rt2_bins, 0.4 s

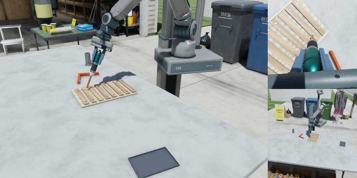R 163 -539 167, 16 -40 -90, -38 -87 32, 30. Base. Camera 1304 -560 556, -88 17 -44, 20 98 0

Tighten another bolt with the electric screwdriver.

0 131 121 144 188 151 131 255 128 128 128
